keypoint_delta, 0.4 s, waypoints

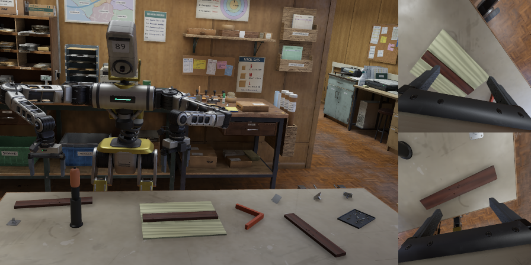R -581 623 1427, 0 100 0, -100 0 -6, 110. L -63 573 1459, 0 100 0, 73 0 69, 110. Base. Camera 1515, 2 28 96, 100 -6 0

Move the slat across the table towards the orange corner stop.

R506500496499501501499501499 L505500503498499502501501499 B498500500
